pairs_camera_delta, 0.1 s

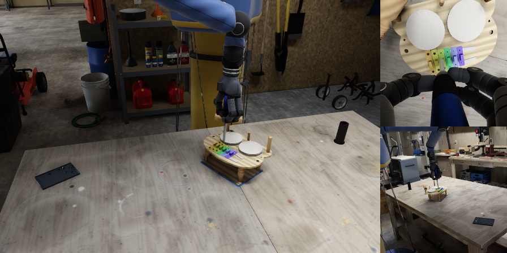R 137 -26 1197, -6 92 40, 44 38 -81, 11, tips 0 -19 157, 15 15 159, -15 14 159. Base. Camera 793, 0 -87 -50

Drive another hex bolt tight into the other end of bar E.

position x=+2 y=+2 z=+2 grip=-10 thumb thumb_x=+0 thumb_y=+15 thumb_z=-8 index index_x=+0 index_y=-13 index_z=-6 middle middle_x=+0 middle_y=-12 middle_z=-6 | base forward=+0 left=+0 turn_left=+0.0
